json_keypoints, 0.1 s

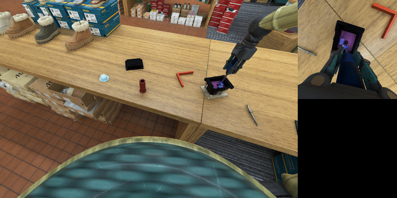R 708 -436 182, 1 2 -100, 97 24 1, 31. Base. Camera 123 4 653, 59 3 -81, 6 -100 0
{"arm": {"points": [707.0, -438.8, 301.5, 683.2, -442.4, 181.2, 733.1, -430.1, 181.9]}, "base": [0.0, 0.0, 0.000]}

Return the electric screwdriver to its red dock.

{"arm": {"points": [706.7, -438.6, 310.7, 698.7, -438.3, 190.5, 718.1, -433.5, 190.9]}}
